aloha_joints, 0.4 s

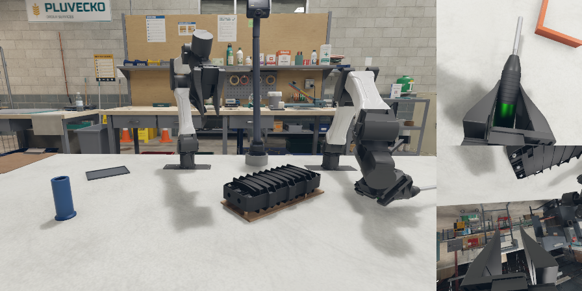R joints 21 -22 106 41 90 0, 373 -183 257, 77 28 -58, -35 94 0, 40. L joints 13 38 84 77 120 -54, 407 338 46, -17 55 -82, 95 31 1, 35. Camera 1019 -143 312, -97 -3 -22, -3 100 0
[0.226, 0.670, 1.470, 1.341, 2.086, -0.935, 0.47, 0.359, -0.379, 1.853, 0.714, 1.576, 0.004, 0.53]

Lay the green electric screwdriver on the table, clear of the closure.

[0.225, 0.700, 1.510, 1.271, 2.089, -0.935, 0.33, 0.359, -0.380, 1.853, 0.714, 1.576, 0.004, 0.53]
